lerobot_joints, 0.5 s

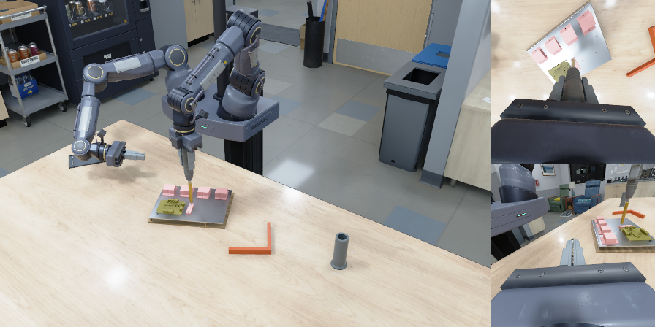R joints 21 85 31 61 14 86 54, 464 -1 99, -56 82 -13, 82 57 0, 2. L joints 9 33 3 87 -24 60 -1, 514 290 203, 1 -2 -100, 13 99 -1, 31. Torso joints 534. Base. Camera 1390 1195 1007, -67 -51 -54, -60 80 -2
{"right_j1.pos": 20.8, "right_j2.pos": 85.0, "right_j3.pos": 30.7, "right_j4.pos": 60.6, "right_j5.pos": 14.4, "right_j6.pos": 86.4, "right_j7.pos": 54.2, "right_grip.pos": 2, "left_j1.pos": 8.7, "left_j2.pos": 32.7, "left_j3.pos": 3.3, "left_j4.pos": 87.4, "left_j5.pos": -24.3, "left_j6.pos": 59.6, "left_j7.pos": -1.3, "left_grip.pos": 28, "t1.pos": 533.9, "forward.pos": 0.0, "left.pos": 0.0, "turn_left.pos": 0.0}

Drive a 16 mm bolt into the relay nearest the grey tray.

{"right_j1.pos": 20.9, "right_j2.pos": 85.0, "right_j3.pos": 30.7, "right_j4.pos": 60.5, "right_j5.pos": 14.4, "right_j6.pos": 86.4, "right_j7.pos": 54.2, "right_grip.pos": 0, "left_j1.pos": 3.4, "left_j2.pos": 29.7, "left_j3.pos": 4.3, "left_j4.pos": 89.2, "left_j5.pos": -24.0, "left_j6.pos": 62.8, "left_j7.pos": 3.5, "left_grip.pos": 0, "t1.pos": 534.0, "forward.pos": -0.1, "left.pos": 0.0, "turn_left.pos": 0.0}
